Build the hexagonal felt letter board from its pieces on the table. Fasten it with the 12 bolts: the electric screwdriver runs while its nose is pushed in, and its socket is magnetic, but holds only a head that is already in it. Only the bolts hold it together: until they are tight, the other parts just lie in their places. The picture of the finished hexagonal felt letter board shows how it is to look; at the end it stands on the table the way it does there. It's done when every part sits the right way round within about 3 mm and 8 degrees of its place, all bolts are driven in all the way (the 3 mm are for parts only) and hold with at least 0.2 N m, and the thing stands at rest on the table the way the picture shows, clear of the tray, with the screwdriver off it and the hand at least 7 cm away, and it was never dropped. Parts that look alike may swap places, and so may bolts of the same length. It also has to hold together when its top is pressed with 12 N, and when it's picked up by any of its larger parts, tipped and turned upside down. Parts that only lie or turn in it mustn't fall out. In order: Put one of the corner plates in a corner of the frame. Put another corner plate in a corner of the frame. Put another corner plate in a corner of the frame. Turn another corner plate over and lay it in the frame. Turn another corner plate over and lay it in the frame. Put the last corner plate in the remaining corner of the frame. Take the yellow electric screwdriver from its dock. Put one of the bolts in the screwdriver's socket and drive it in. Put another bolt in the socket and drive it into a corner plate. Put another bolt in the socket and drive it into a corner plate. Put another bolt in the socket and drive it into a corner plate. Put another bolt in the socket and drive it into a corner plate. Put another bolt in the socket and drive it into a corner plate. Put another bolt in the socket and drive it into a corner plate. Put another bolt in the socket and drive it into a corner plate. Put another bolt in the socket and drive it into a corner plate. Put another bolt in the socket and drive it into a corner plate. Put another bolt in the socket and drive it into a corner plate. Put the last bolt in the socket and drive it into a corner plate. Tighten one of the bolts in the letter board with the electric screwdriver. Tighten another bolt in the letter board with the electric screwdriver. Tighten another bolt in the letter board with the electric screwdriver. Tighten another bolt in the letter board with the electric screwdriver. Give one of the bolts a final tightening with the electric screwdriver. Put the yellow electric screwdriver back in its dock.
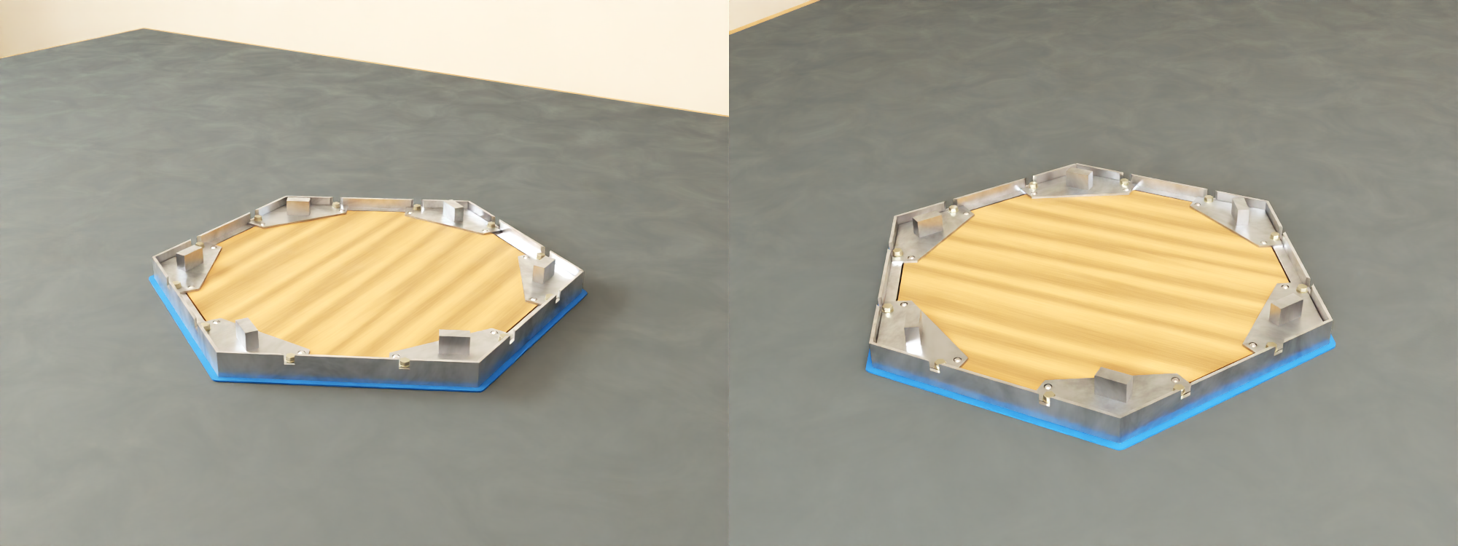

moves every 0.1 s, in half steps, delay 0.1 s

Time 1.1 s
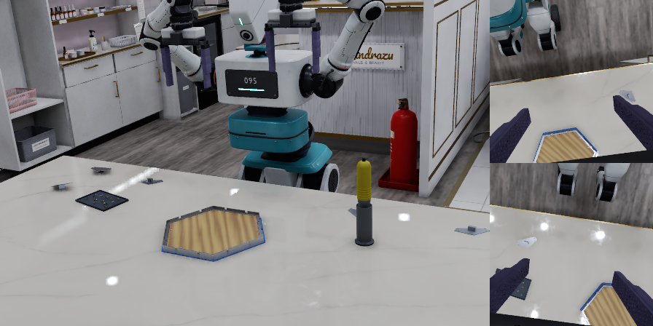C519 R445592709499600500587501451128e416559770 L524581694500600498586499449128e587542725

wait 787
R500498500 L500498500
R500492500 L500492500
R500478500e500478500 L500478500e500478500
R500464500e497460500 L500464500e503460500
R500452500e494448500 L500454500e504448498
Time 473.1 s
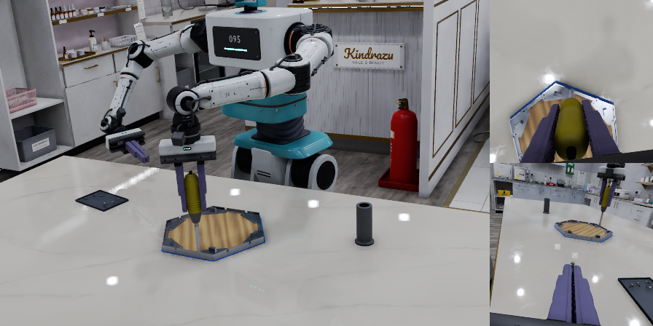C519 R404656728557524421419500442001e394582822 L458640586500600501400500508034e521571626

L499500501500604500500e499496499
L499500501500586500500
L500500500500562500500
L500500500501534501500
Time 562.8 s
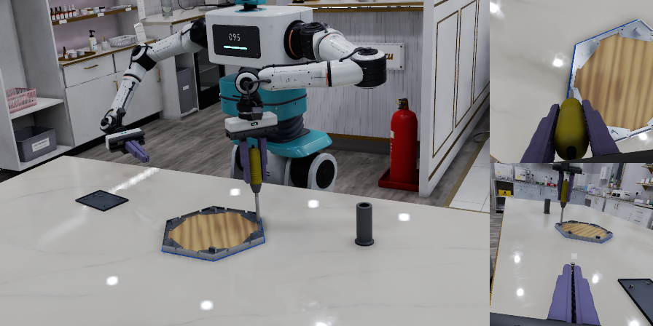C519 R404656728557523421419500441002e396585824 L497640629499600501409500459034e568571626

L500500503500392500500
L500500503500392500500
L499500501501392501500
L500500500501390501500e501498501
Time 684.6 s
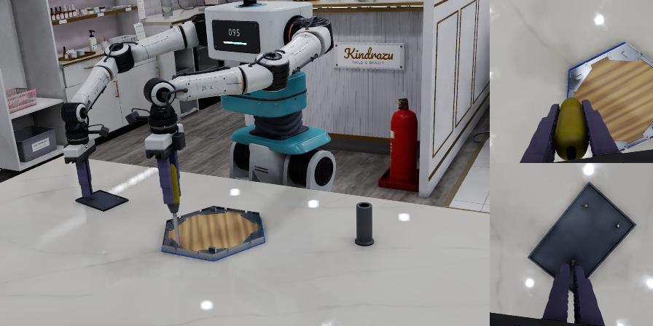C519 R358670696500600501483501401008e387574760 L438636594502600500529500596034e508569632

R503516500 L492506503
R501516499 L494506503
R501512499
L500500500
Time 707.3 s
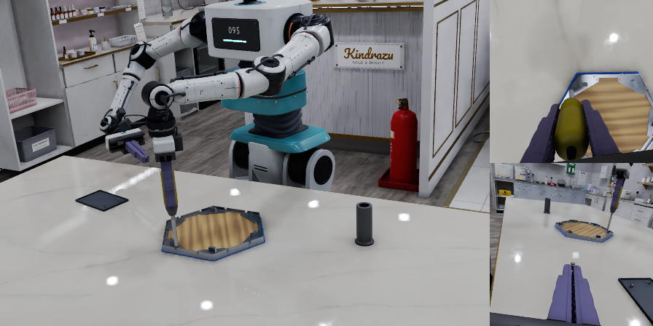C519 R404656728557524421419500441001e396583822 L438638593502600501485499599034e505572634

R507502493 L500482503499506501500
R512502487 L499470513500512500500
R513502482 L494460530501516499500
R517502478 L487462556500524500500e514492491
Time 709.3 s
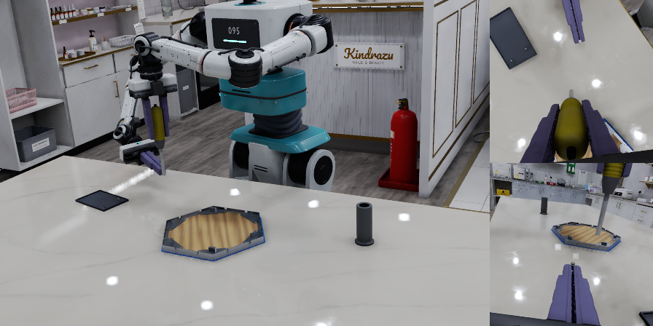C519 R420659706557524421419500441001e396592813 L420619679501600498590500543034e491568644

L480490596501534501500
L482496584500530500500e461488546
Re497498500 L486504569500526500500e470476535
R500498500 L489508547501518501500
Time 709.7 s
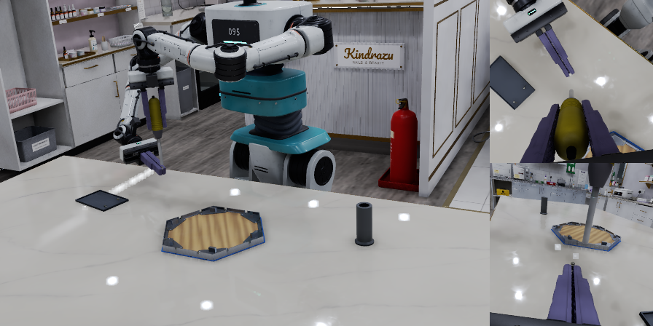C519 R420660706557524421419500441001e395593814 L417618700501600498598499520034e481566655

L493508529501510501500
L498508514
L499500504
hold
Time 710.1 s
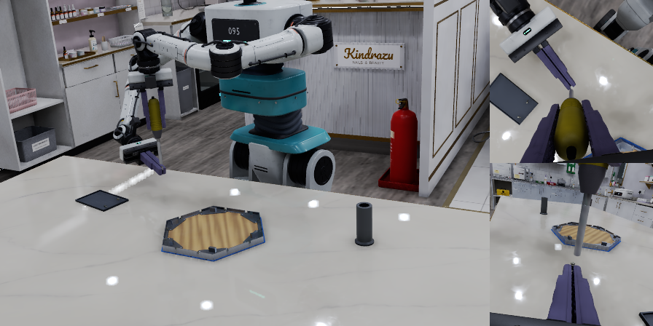C519 R420659706557524421419500441001e395592813 L416620706501600499599500513034e479565659

hold
hold
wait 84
L501500501e500494500
L502504504
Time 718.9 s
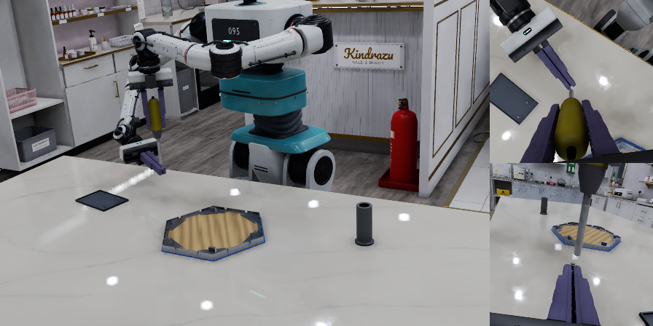C519 R420659706557524421419500441001e395592813 L416620706500600499599500513034e479565659

L500508506
L500510508
L502510507
L502510504
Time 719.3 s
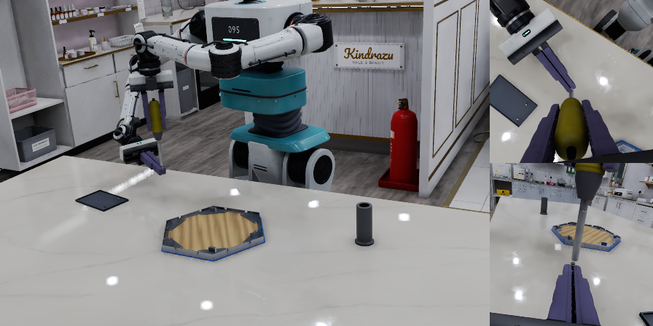C519 R420660706557524421419500441001e395591813 L416622707500600499599500513034e478565659

L501510501
L500508500
L500510500
hold
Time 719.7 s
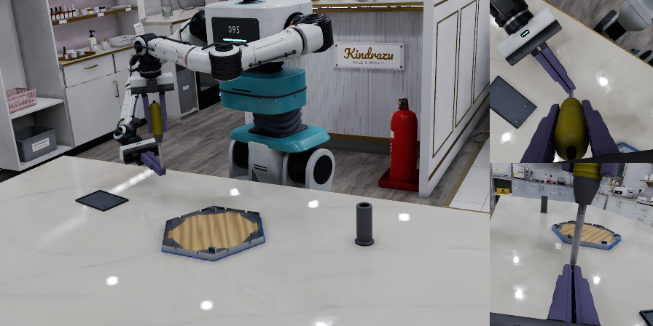C519 R420660706557525421419500441001e395591813 L416624707500600499599500513034e478566659

L500508500
hold
hold
L500508500
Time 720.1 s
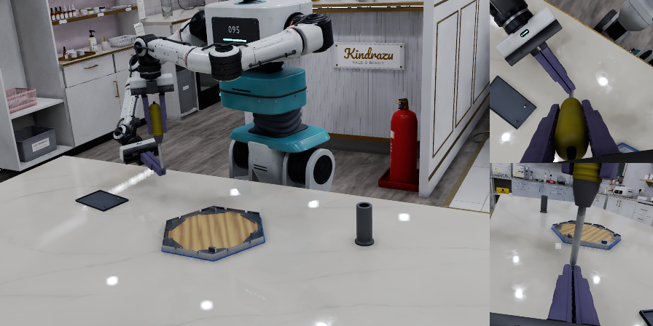C519 R420660706557525421419500441001e395591813 L416624707501600499599500513034e478567659

L501504501
L501496501
L501492501
R500496500 L501492501
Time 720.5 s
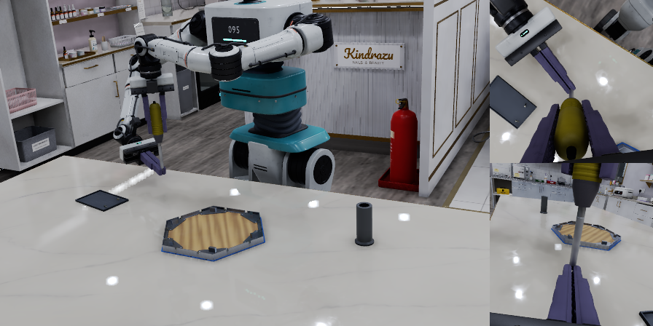C519 R420660706557524421419500441001e395591813 L416624707500600498599500513034e478567659

L501494501
hold
hold
hold
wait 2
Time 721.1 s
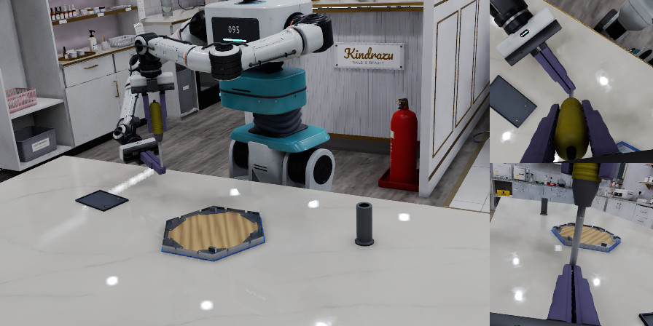C519 R420659706557523421419500441002e395591813 L416623707500600498599500513034e478566659

hold
hold
hold
R500502500500500500514
R500502500500500500507
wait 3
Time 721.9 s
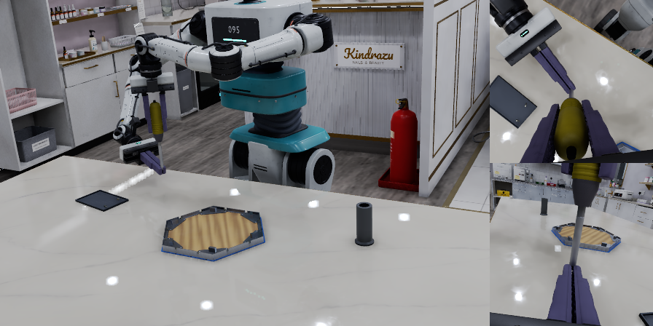C519 R420659706557523421419500441008e395592813 L416623707500600498599500513034e479566659

hold
hold
hold
R500500500
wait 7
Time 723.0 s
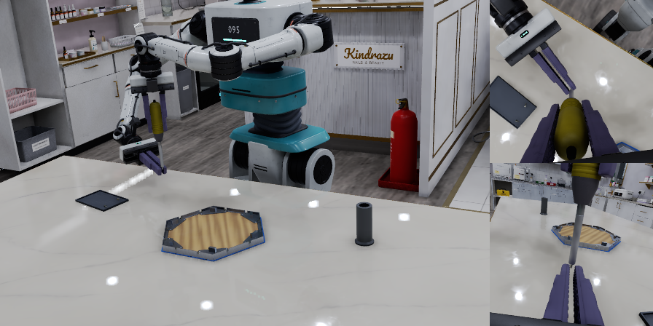C519 R420659706557523421419500441007e395592813 L416623707500600499599500513034e478566659

hold
hold
hold
hold
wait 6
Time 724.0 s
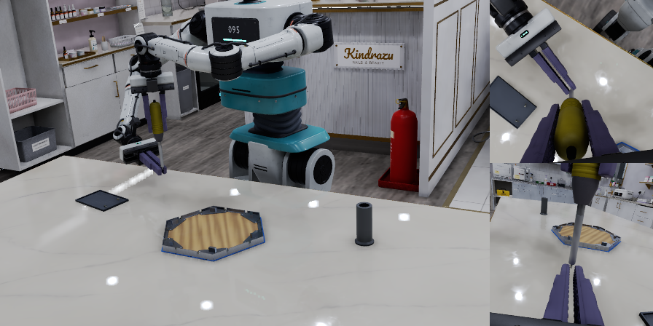C519 R420659706557523421419500441007e395592813 L416623707500600499599500513034e478566659

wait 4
R499500501 L500496500
R495500509 L500488500
R488502519503502500500 L500478494500496500500
R477504531514504499500 L509474476500492500500
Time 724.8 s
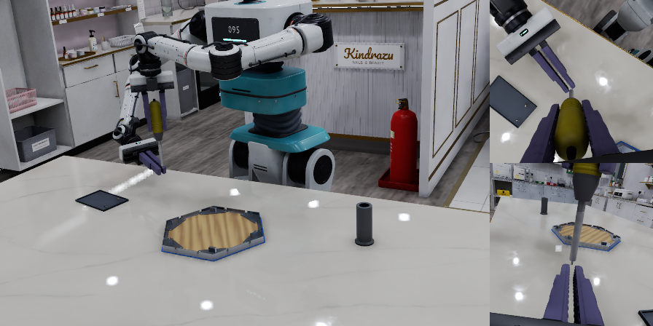C519 R419660707557524421419500441007e395591813 L416622707500600499599500513034e478566659

R470504535528506499500 L521478454500488500500
R471498528540508498500 L531490434500484500500e539496446
R477492517548510498493 L536502419500480500500
R473496494552514499500 L539508413500478500500
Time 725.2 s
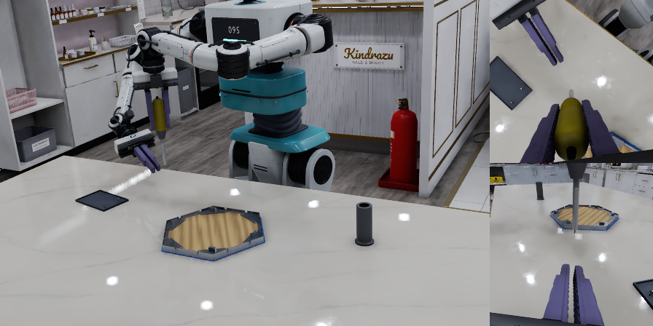C519 R413660714553541426416515448007e394583818 L421619695500600499597500524034e483564652

R468504476551518501500 L539508413500478497500
R469510469548522501500 L539508413500478497500
R469512472550524502500 L540506415499476499500
R468512473548526504500 L542504416500476500500e563500455
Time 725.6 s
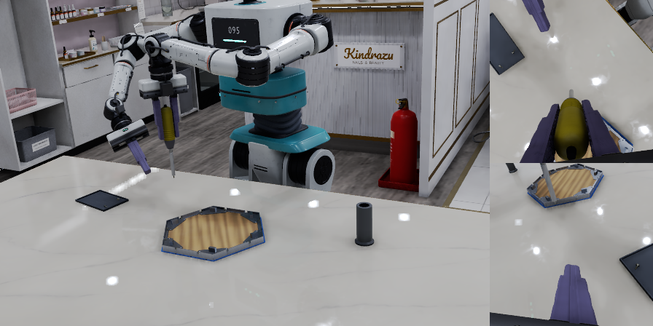C519 R407660710544567440410530469000e388574813 L429621676501600499592500540034e496567639

R468512473547526505500e471454422 L540504415500476500500
R468512476547528508500 L540506412499476499500
R465510476546530509500 L540506412499476499500
R466512475543532512500 L543508412500474500500
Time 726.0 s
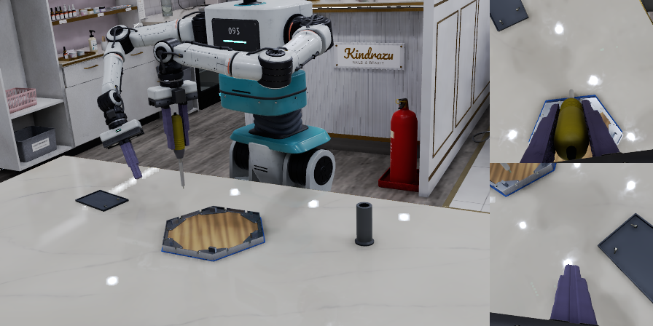C519 R400662704530586460405532499000e382564796 L438622656501600499583500556034e510567630

R465512473542534514500 L543508412500474500500
R465514473540536515500e506486399 L542510413500476500500
R466518475538534518500 L540510415499476499500
R472522477532530518500 L540508415499474499500e549494488
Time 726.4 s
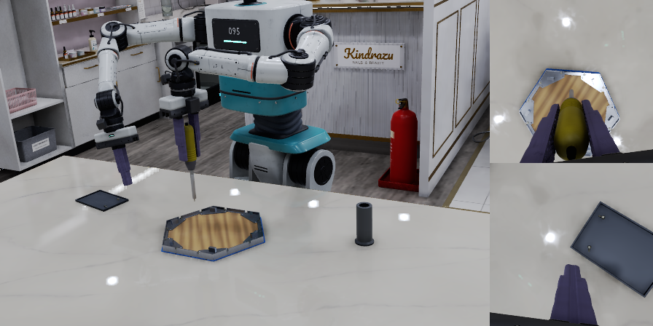C519 R393665699513598483407518531000e382558775 L447625636501600500570499571034e523569625

R477524481526526516500 L542508413500474500500
R485522489518518513500 L542508413500476500500
R493514496509510508500 L539508416499478499500
R497506500504504504500 L539506416497478500500
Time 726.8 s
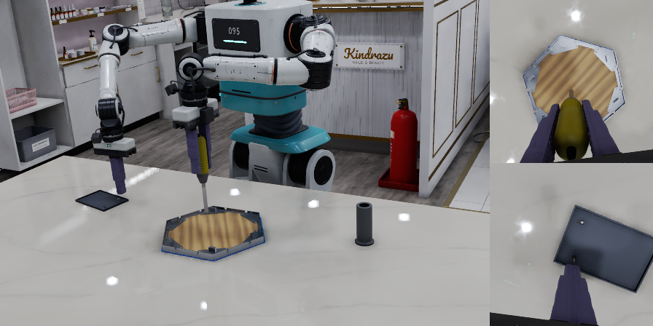C519 R389669695501600499412501548000e386559757 L456627616502600500556499583034e533568623

L540508415497478500500
L540508415500478500500
L536510419500480500500e513494498
L530520435497484500500
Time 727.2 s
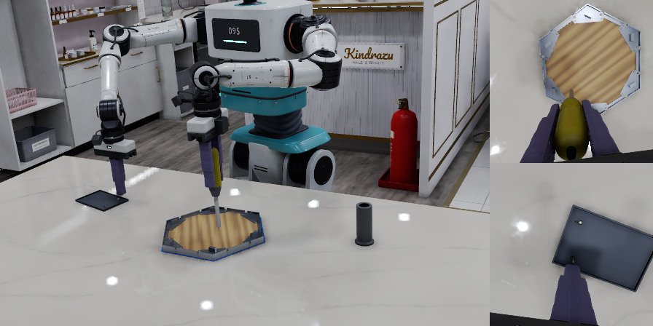C519 R389670695500600500413500549000e387559755 L465629596502600501541499591034e539569623

L522530452497486500500
L514528472
L508518488500496500500
L503508497
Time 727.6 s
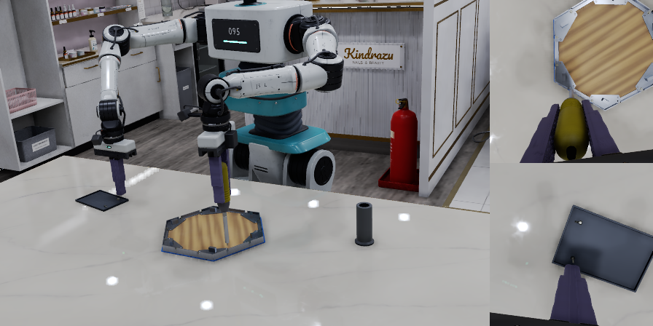C519 R389670695500600500413500549000e387559755 L469635587502600500533499594034e540570623

hold
hold
hold
hold
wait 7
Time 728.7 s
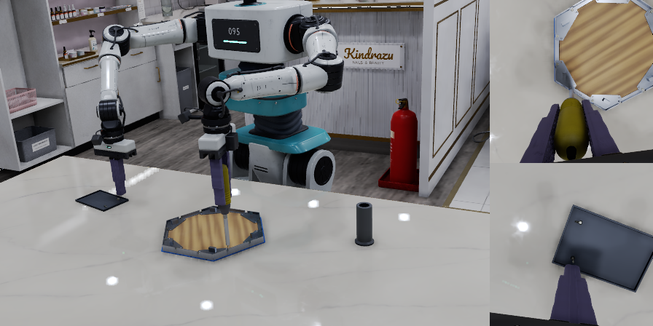C519 R389670695500600500413500549000e387559755 L470636587502600500533500594034e540570623

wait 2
R500502500
R500508500
R500510500499500499500
R500510500
R498506496
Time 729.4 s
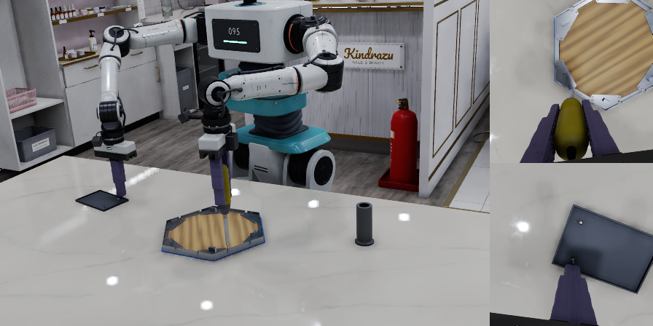C519 R389671695501600500413501548000e387560755 L470636587502600500533500594034e540570623

R497502492
R494500489
R495500487
R494500486
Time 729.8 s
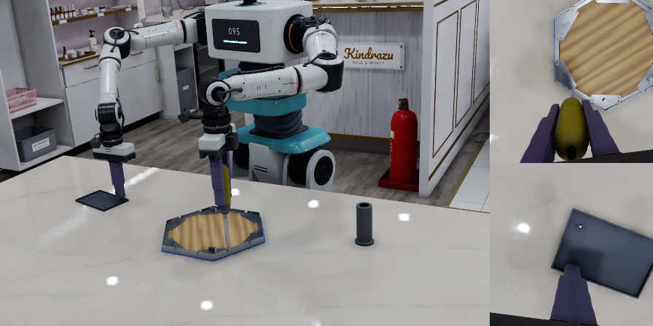C519 R388672693501600500413501549000e387561754 L470636587502600500533500594034e540570623

R494502486
R492502488
R492500488
R495496493
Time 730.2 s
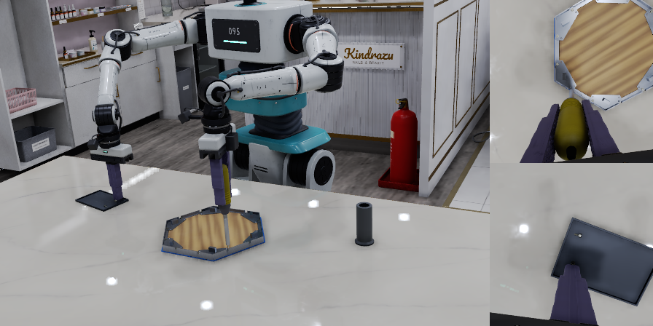C519 R386672690501600500413501549000e388563752 L470636587502600500533500594034e540570623

R499492499500498500514
R499490501500488500509
R500490500500478500500
R499492501500474500500
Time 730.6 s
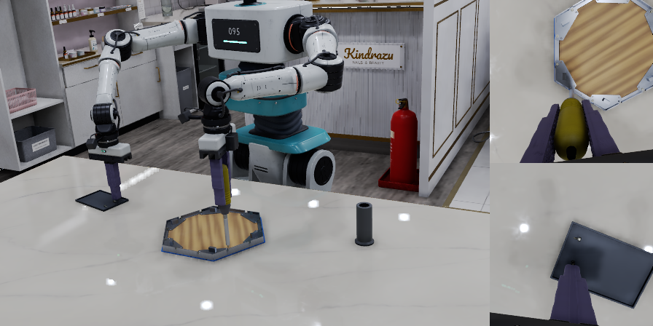C519 R386671690501600500411501545000e389562751 L470636587502600500533500594034e540570623

R497496503500472500500
R496500504500476500500
R497502503500484500500
hold
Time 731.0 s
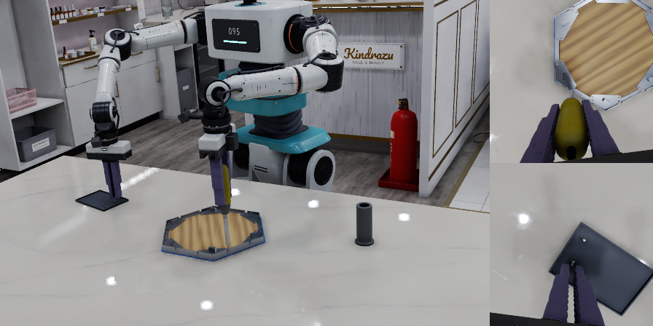C519 R385670690501600500404501527008e388562752 L470636587502600500533500594034e540570623

R500500500500498500500
hold
hold
hold
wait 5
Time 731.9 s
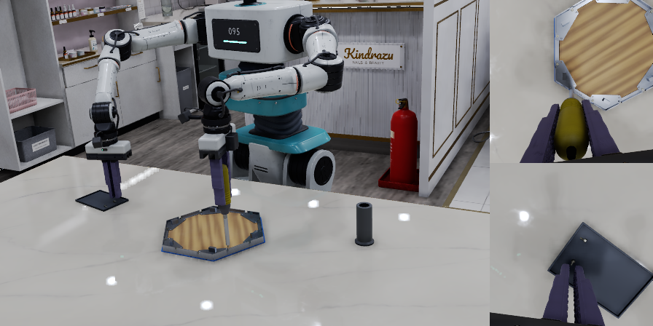C519 R385670690501600500403501524008e388562752 L470636587502600500533500594034e540570623

hold
hold
hold
hold
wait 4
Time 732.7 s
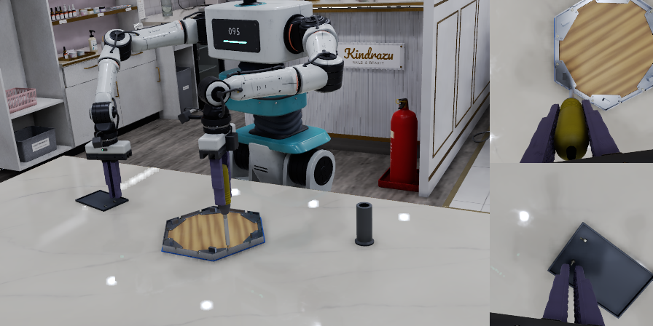C519 R385670690501600500403501524008e388562752 L470636587502600500533500594034e540570623

hold
hold
hold
hold
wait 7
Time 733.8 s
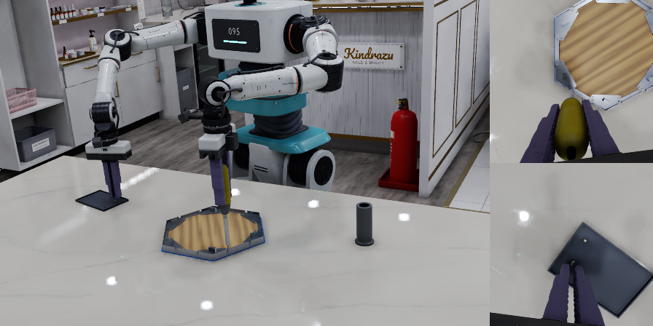C519 R385670690501600500403501524008e388562752 L470636587502600500533500594034e540570623

hold
hold
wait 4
R500502500500504500500 L497498500
R500502500500508500500 L494500500
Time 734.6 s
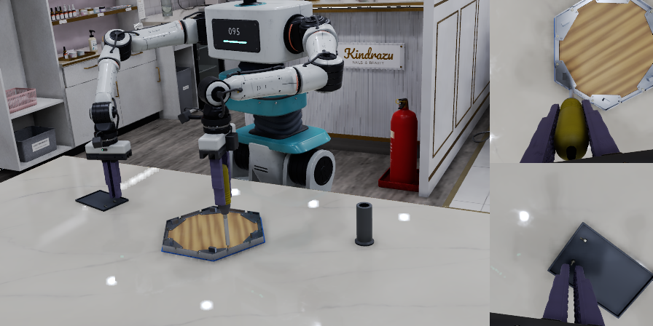C519 R385670690501600500403501524008e388562752 L470636587502600500533500594034e540570623

R501504501500516500500 L492502500
R503506500500524500500 L494504500
R504508498500526500500 L499504501
R501510499500524500500
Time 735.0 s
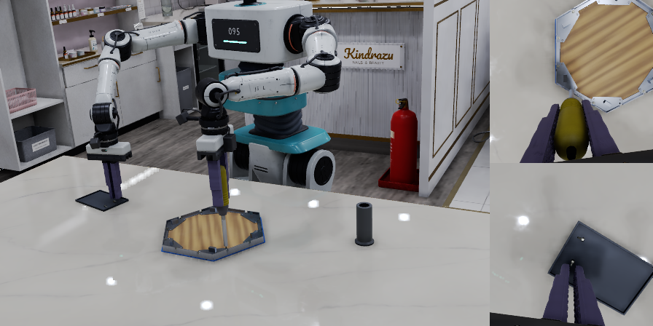C519 R385671690501600500406501535008e388563752 L468637587502600500533500595034e539571623

R501510499500516500500
R501512499 L500498500
R503510500
hold
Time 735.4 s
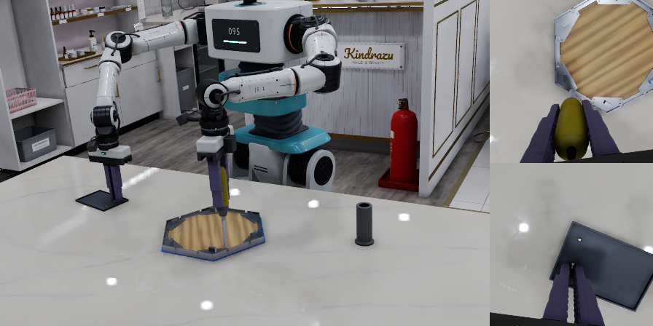C519 R386673690501600500411501546008e389564751 L468638587502600500533500594034e539571623

hold
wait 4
L500500500
L499504499
L499506499
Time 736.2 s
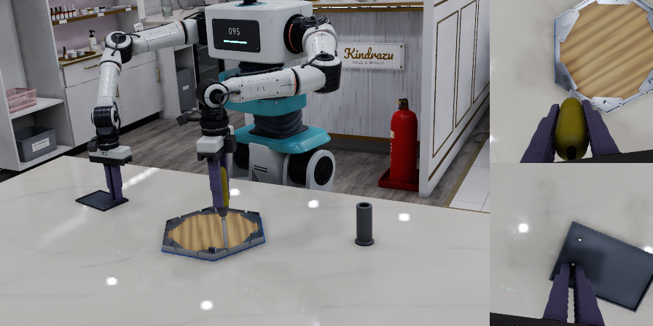C519 R386673690501600500411501546008e389564751 L468638587501600500533500594034e539571623

L499504501
L499502501
L500502500
hold
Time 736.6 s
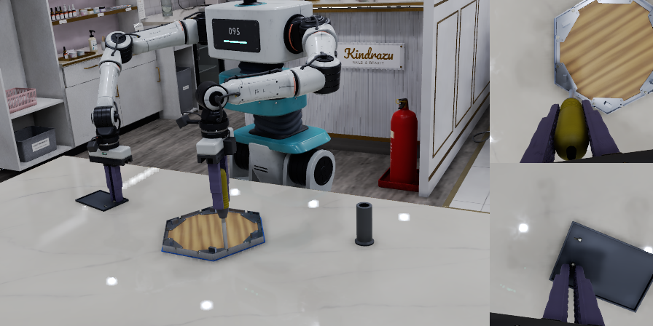C519 R386673690501600500411501546008e389564751 L468639587502600500533500594034e539572623

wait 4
R501504501500500500492
L500500500
L500504500
L499506501
